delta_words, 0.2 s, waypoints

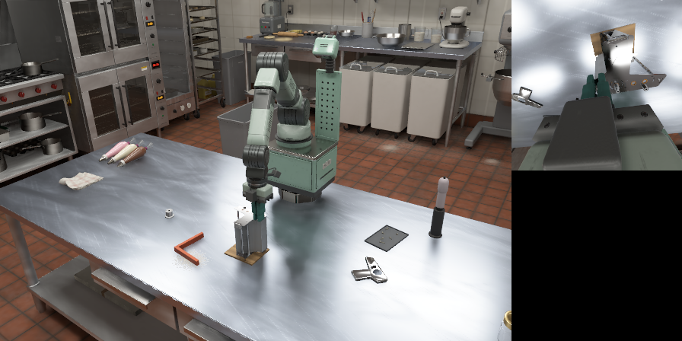R -21 782 1281, 0 100 -1, -79 1 61, 8. Camera 947, -2 43 90, 100 4 0

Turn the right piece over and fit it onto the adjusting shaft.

R right 1 down 3 tipaway 0 close 8
